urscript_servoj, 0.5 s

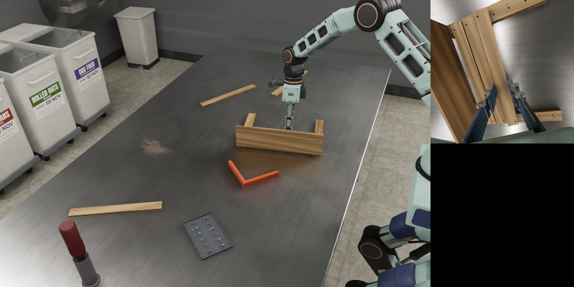R joints 28 49 1 83 9 55 -45, 533 -216 41, -4 18 -98, 20 -96 -18, 30. Torso joints 302. Base. Camera 194 940 859, 40 -70 -59, -89 -46 -6
servoj([0.4936, 0.8606, 0.0201, 1.4460, 0.1599, 0.9533, -0.7812])
rq_move(200)
set_torso([0.302])
set_base([0.000, 0.000, 0.0000])

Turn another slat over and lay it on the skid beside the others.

servoj([0.4938, 0.8656, 0.0209, 1.4507, 0.1605, 0.9435, -0.7826])
rq_move(226)
